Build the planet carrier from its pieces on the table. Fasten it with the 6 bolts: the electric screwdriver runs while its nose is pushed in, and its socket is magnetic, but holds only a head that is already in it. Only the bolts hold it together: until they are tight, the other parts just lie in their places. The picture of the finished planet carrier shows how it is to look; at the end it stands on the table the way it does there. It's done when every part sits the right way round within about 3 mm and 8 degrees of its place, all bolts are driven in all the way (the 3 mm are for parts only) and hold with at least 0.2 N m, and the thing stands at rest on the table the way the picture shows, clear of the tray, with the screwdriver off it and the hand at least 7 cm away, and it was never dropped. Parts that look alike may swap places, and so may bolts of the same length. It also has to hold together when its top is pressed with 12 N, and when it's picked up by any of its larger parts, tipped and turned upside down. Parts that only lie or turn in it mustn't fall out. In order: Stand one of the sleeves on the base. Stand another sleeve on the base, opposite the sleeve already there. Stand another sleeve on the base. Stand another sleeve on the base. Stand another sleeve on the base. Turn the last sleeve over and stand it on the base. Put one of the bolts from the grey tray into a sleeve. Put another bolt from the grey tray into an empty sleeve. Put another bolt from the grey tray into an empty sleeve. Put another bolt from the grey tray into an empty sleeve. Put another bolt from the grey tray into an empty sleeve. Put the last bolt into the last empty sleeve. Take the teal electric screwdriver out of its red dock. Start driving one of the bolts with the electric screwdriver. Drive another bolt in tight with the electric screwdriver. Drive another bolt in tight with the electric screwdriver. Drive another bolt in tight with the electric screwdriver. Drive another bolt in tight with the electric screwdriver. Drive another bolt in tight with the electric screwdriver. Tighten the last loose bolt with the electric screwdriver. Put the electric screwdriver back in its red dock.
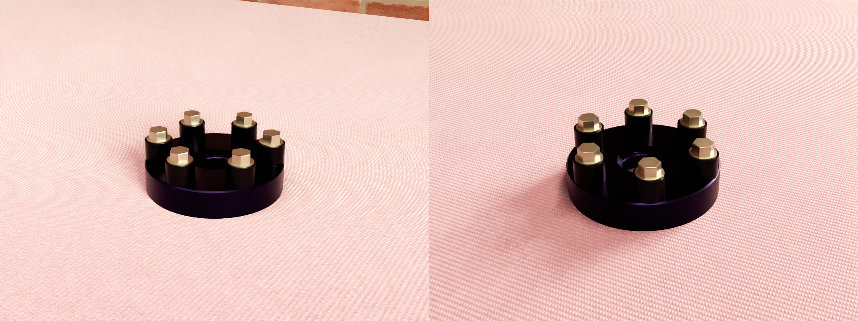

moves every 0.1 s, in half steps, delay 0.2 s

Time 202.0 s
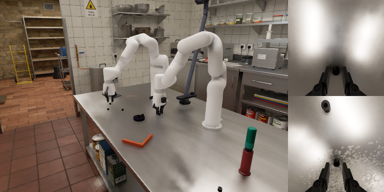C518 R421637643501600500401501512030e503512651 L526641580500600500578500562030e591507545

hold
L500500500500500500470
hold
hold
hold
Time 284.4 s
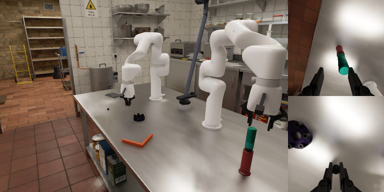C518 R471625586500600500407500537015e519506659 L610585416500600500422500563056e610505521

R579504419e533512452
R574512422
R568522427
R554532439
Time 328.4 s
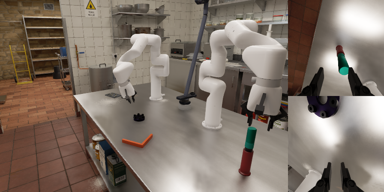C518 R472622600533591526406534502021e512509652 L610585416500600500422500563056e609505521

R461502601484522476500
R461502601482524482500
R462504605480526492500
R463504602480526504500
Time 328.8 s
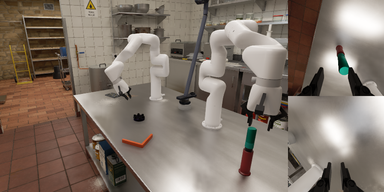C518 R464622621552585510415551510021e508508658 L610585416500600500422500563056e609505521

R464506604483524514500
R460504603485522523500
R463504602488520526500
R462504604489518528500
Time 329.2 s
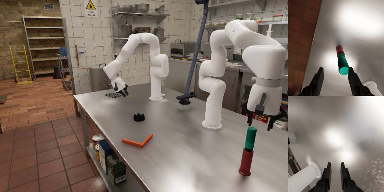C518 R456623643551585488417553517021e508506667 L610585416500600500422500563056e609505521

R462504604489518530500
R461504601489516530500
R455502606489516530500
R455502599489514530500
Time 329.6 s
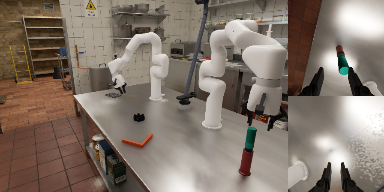C518 R448624664532591474411539525021e514505679 L610585416500600500422500563056e609505521

R457500602491516531500
R461500595491514529500
R462500591491512524500
R466502579492510520500e443510466
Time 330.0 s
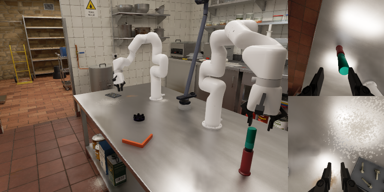C518 R439624686509593464408522532021e515505682 L610585416500600500422500563056e610505521

R470500566495508517500
R480500546497504511500
R487502536498504506500
R493502517
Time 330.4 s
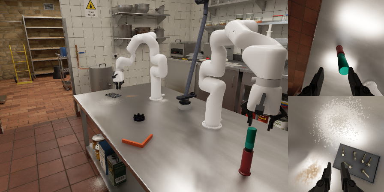C518 R432624702493590458408510538021e506506677 L610585416500600500422500563056e610505521

R498500508499500502500
R499500502
hold
hold
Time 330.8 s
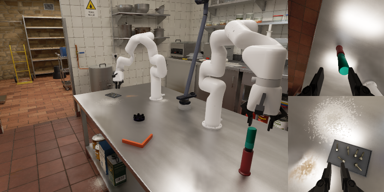C518 R430624707489590457408508539021e501508675 L610585416500600500422500563056e610505521

R500500500
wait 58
R496498493496500501500
R489496480489500503500
R482500463479500506500
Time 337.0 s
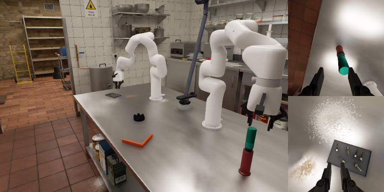C518 R429624706489589456408508539021e500508675 L610585416500600500422500563056e610505521

R476510447469500507500
R480528448466500509500
R486544464470500508500
R494548486477500506500
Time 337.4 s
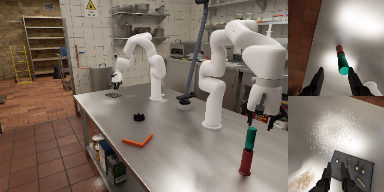C518 R426625698486581443408511537021e496510674 L610585416500600500422500563056e609505521

R497538495
R499522502
hold
hold
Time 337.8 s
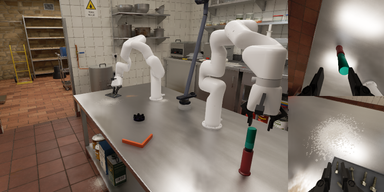C518 R425634695484572433407513535021e482517674 L610585416500600500422500563056e609505521

R500500500
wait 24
R500502500
R500506500
R500512500
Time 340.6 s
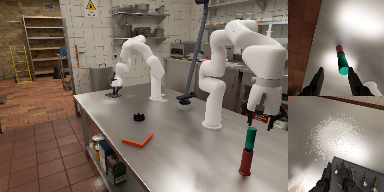C518 R425634695484572433407512536021e482517674 L610585416500600500422500563056e610505521

R500514500
R502514501
R499510502
R498510501
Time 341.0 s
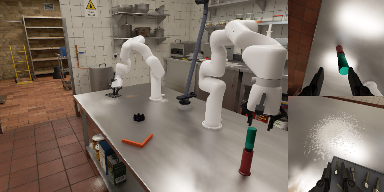C518 R425637695484572433407513536021e481518674 L610585416500600500422500563056e610505521

R498506499
R501504498
hold
hold
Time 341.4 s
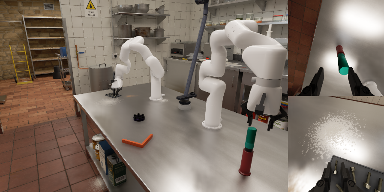C518 R424639695484572433407512536021e479520675 L610585416500600500422500563056e610505521

R500500500500500500478
hold
hold
hold
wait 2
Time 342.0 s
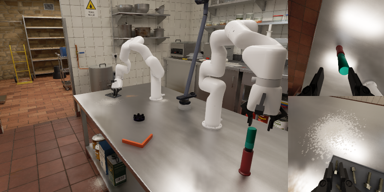C518 R425639695484572433407512536014e479520675 L610585416500600500422500563056e610505521

hold
hold
hold
hold
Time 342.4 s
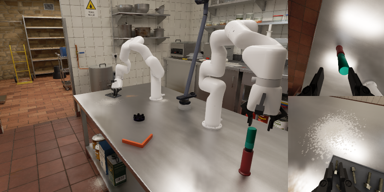C518 R424639695484572433407512536013e479520675 L610585416500600500422500563056e610505521

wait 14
R500498500
R500486500
R502472499e521484494
R507452492506496502500
R513440477512490502500
R523436457520482504500
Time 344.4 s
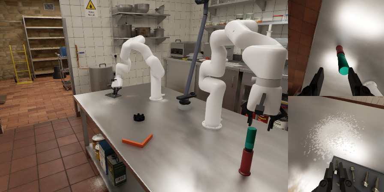C518 R425635695484573433407512536013e481518674 L610585416500600500422500563056e610505521

R537448434526476504500
R543464419528474504500
R545474413530472505500
R548482410530470505500
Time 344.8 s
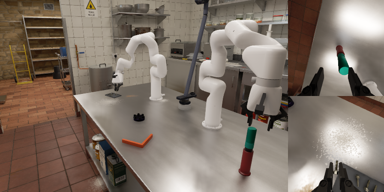C518 R431623685489581443403504524013e504507676 L610585416500600500422500563056e610505521

R547484414529470507500
R551488413528470504500
R549492414526470504500
R548496412524468503500
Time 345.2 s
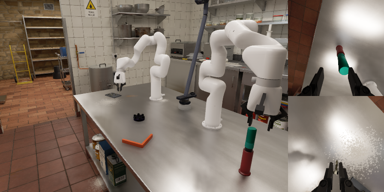C518 R441619667496591459400497504013e530506691 L611585416500600500422500563056e610505521

R548498410524466505500
R548500410522466504500
R547500414521468506500
R550502411521466506500
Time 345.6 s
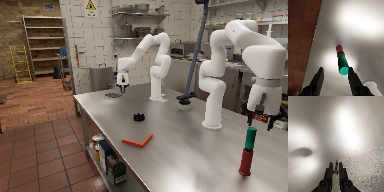C518 R451618649500597476402495480013e537507692 L610585416500600500422500563056e610505521

R546502411520466508500
R548504410519466508500
R551502409518466510500
R550500411519468512500
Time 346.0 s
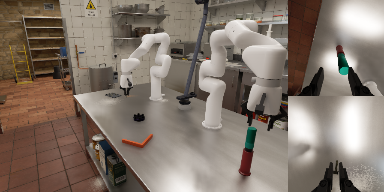C518 R461619631498600491410495457013e537506690 L610585416500600500422500563056e610505521

R546498411519468514500
R545498413516468515500
R546500411516468515500
R545500413518468516500
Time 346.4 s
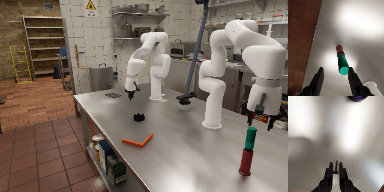C518 R471619612490599504423494436013e532505684 L610585416500600500422500563056e610505521

R546502416518468518500
R544502417517470520500
R545504413519470518500
R543502413519472520500
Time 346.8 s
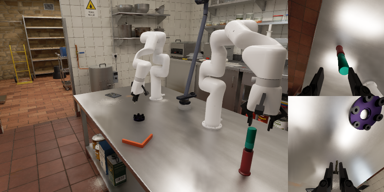C518 R481619594476596512441495420013e527504673 L610585416500600500422500563056e610505521

R542504417519472520500
R542506417521472521500
R539508420523474522500
R538514424523474522500
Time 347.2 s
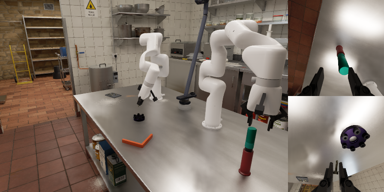C518 R490620577459590518459500409013e519506657 L610585416500600500422500563056e610505521

R532522435521476519500
R524534455515484513500
R511538476506492508500
R503536490
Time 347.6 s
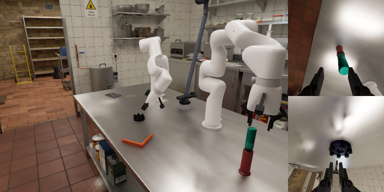C518 R498624561443579523475510404013e515517635 L610585416500600500422500563056e610505521

R501524496
R501512498500500500500
hold
hold
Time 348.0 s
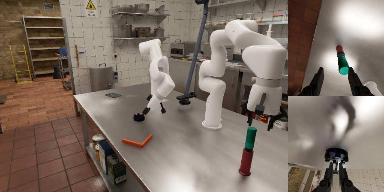C518 R499630559442578523476510403013e515520631 L611585416500600500422500563056e610505521

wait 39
R500502500
R500504500
R500506500
R500506500
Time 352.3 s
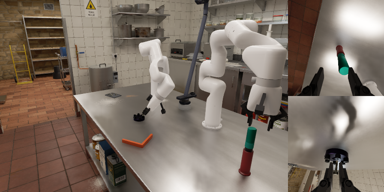C518 R499630560442578523476511403013e515520630 L610585416500600500422500563056e610505521

hold
R500504500
R502506501
hold
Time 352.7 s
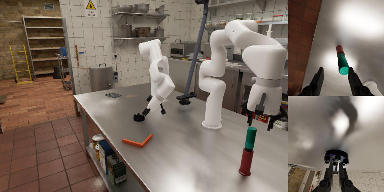C518 R499631559442578523476511403013e514521630 L610585416500600500422500563056e610505521

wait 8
R500504500
R499502502
R498502501
hold
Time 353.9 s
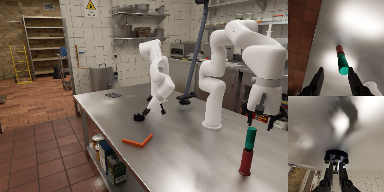C518 R499631559441578523476511403013e515521630 L610585416500600500422500563056e610505521

R498502501
hold
R498502499
R500502500
R502502499
hold
R504502501
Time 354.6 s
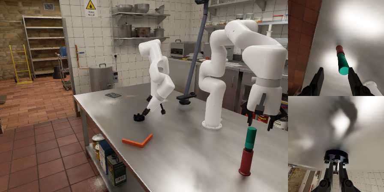C518 R499631559442578523476511403013e514521630 L610585416500600500422500563056e610505521

hold
hold
R499500502
R499502502
R499504504
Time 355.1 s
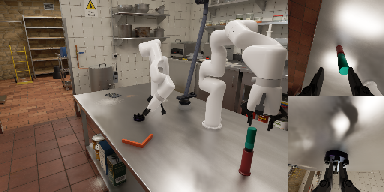C518 R499632560442578523476511403013e515521630 L610585416500600500422500563056e610505521

R498504501
R496504501
hold
R496502499
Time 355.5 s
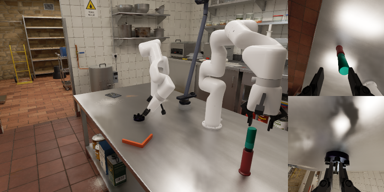C518 R499632560442578523476511403013e514521630 L610585416500600500422500563056e610505521

R499502498
R501502498
R502502499
hold
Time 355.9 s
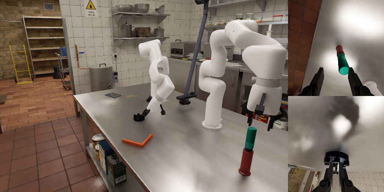C518 R499633560442578523476511403013e514521629 L610585416500600500422500563056e610505521

hold
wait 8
R500502500
R500504500
R502506501
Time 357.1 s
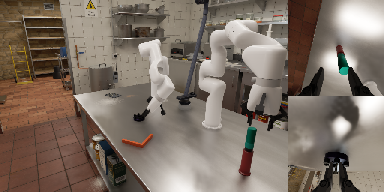C518 R499633560442578523476511403013e514521629 L610585416500600500422500563056e610505521

R502506501
R502508501
R499510502
R500508500
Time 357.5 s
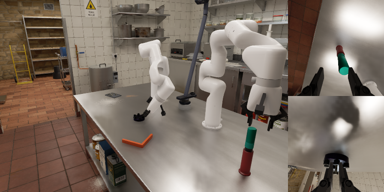C518 R499634560442578523476511403013e514522629 L610585416500600500422500563056e610505521

R500504500
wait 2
R500500500
hold
R500500500500500500515
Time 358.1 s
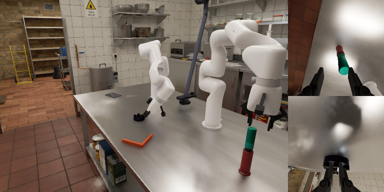C518 R499635560442578523476511403013e514522628 L610585416500600500422500563056e610505521

R500500500500500500509
hold
hold
hold
hold
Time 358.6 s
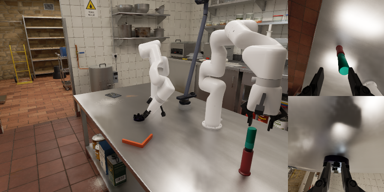C518 R499636560442578523476511403029e514522628 L610585416500600500422500563056e610505521

hold
hold
hold
hold
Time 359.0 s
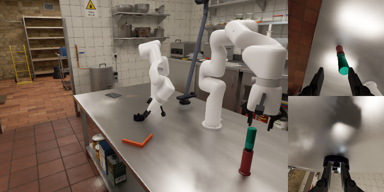C518 R499636560442578523476511403022e514522628 L610585416500600500422500563056e610505521

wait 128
R500498500
R500486500
R499472502
R499462502
R495460511501502498500
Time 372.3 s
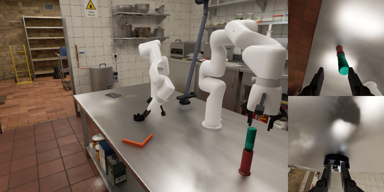C518 R499634560442578523476511403022e514522628 L610585416500600500422500563056e610505521

R485464529499504496500
R474472553497506491500
R463480574496508486500
R455484587495512482500
